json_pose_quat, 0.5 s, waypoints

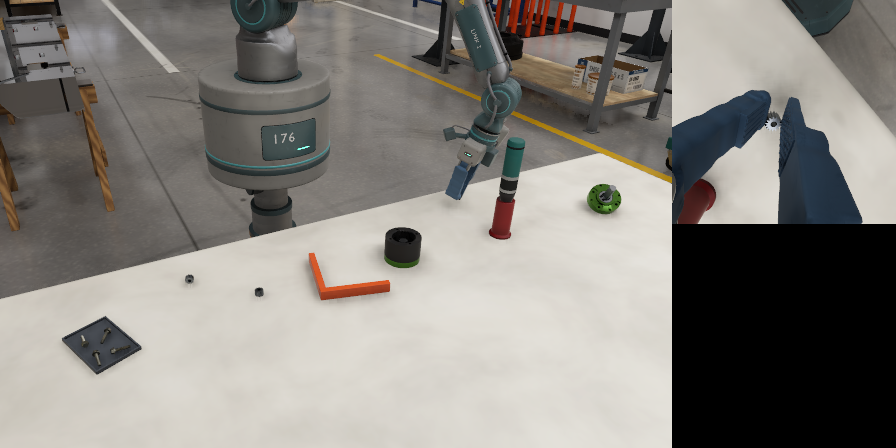R 452 305 35, -21 -18 -96, -51 86 -5, 15. Base. Camera 1380 -500 635, -77 40 -50, 46 89 1
{"arm": {"position": [0.452, 0.305, 0.035], "rotation": [0.127, 0.256, -0.956, 0.059], "gripper": 0.015}, "base": [0.000, 0.000, 0.000]}

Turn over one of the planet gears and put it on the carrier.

{"arm": {"position": [0.456, 0.295, 0.034], "rotation": [0.196, 0.374, -0.891, 0.165], "gripper": 0.009}}
